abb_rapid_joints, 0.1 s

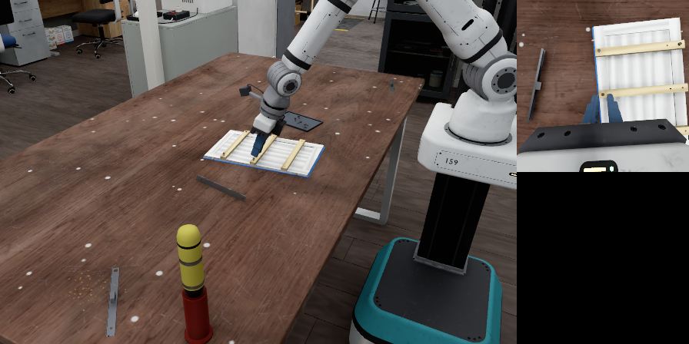R joints 61 40 107 -25 17 45, 315 -526 51, 4 -32 -95, -99 -11 0, 15. Torso joints 463. Base. Camera 1252 -32 603, -76 -40 -51, -46 89 0
MoveAbsJ [61.5,40.3,107.2,-25.2,16.9,45.0], vmax, fine, tool0;
g_MoveTo 15.2;
Set_torso [462.6];
Set_base [0.0,0.0,0.0];

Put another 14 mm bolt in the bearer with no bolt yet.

MoveAbsJ [62.9,39.4,106.3,-22.6,21.5,44.5], vmax, fine, tool0;
